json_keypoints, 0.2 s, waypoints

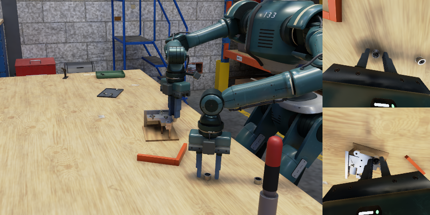R 459 29 844, 0 0 -100, -32 95 0, 21. L 483 358 777, 0 0 -100, -86 50 0, 38. Base. Camera 911 1180 1267, -31 -90 -31, -95 33 1
{"right": {"points": [458.5, 29.1, 963.8, 465.4, 9.5, 843.9, 452.4, 48.2, 843.7]}, "left": {"points": [482.5, 357.7, 897.2, 457.5, 372.5, 777.2, 507.8, 343.3, 777.2]}, "base": [0.0, 0.0, 0.000]}

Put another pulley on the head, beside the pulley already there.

{"right": {"points": [458.5, 29.1, 963.8, 462.1, 19.4, 843.9, 455.7, 38.3, 843.8]}, "left": {"points": [482.3, 357.9, 897.0, 473.5, 363.4, 777.0, 491.6, 352.9, 777.0]}, "base": [0.0, -0.2, 0.000]}
